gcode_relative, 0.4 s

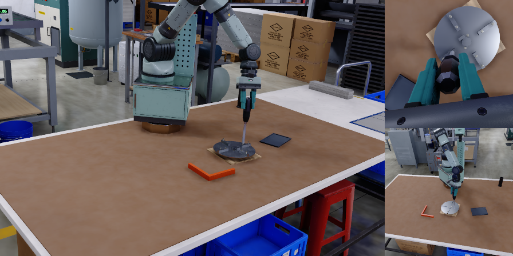R 224 389 212, 27 6 -96, 23 -97 0, 29. Camera 1976 261 739, -94 -5 -35, -8 99 7

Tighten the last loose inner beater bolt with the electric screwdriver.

G91 G1 X0.1 Y0.0 Z-2.3 A0.0 B0.0 C0.0 S0.0
